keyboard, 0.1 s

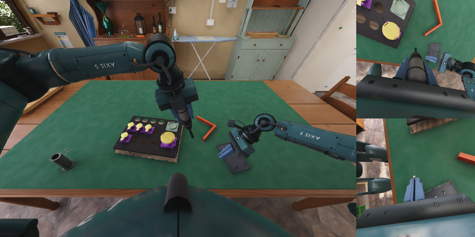R 191 472 258, -57 81 -16, 1 20 98, 2. L 22 274 292, 29 95 9, 95 -29 9, 35. Base. Head 0 44. Camera 538, 0 70 72, 100 0 0

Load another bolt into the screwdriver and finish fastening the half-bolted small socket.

R> a4 r2 i2 q3 j3 x2 L> d14 f4 s12 e1 l2 x9
